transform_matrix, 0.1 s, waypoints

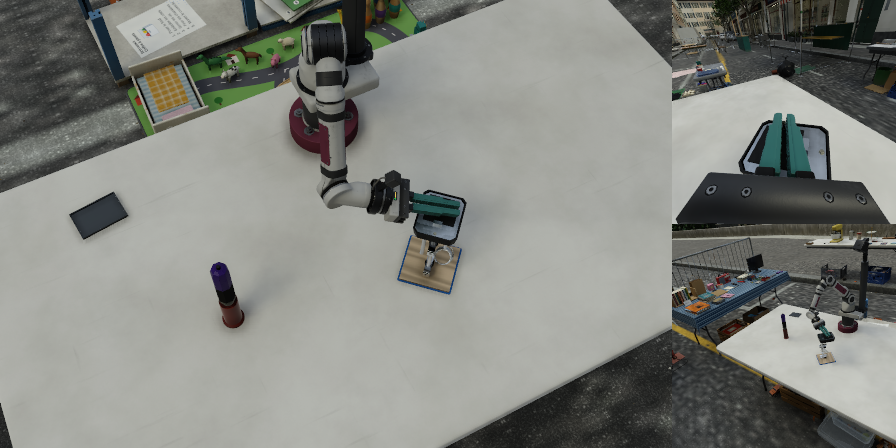R 454 71 219, 45 86 -25, 85 -50 -17, 6. Camera 1059 -482 1519, -45 22 -87, 45 90 -1
matrix: 0.271 0.851 0.449 0.454 0.136 -0.496 0.858 0.071 0.953 -0.171 -0.250 0.219; gripper: 0.006

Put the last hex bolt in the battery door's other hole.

matrix: 0.271 0.851 0.449 0.454 0.136 -0.496 0.858 0.071 0.953 -0.171 -0.250 0.217; gripper: 0.000
